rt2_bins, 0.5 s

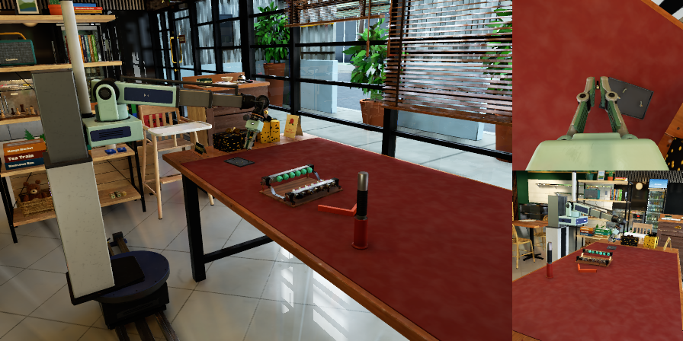R 621 -259 112, -46 -15 -87, -49 86 11, 8. Base. Camera -262 -1909 593, 46 83 -31, 87 -50 -4

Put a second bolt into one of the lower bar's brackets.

0 109 37 136 167 95 144 255 128 128 128
